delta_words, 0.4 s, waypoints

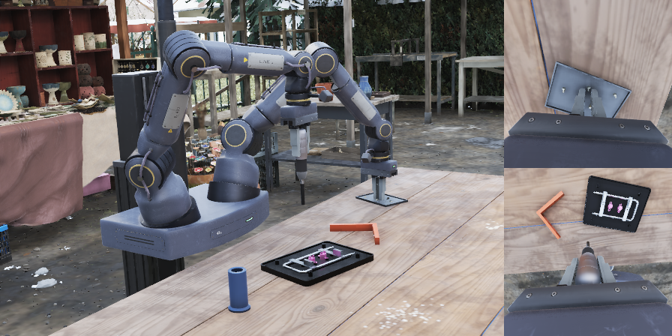R 110 324 1701, 0 100 -1, -58 -1 -81, 35. L 386 566 2093, -1 100 0, -74 -1 67, 10. Base. Camera 583, -1 21 98, 100 6 0

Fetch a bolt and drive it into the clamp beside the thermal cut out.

R up 1 tipaway 0 close 35 L down 3 cw 1 close 10 B500500500
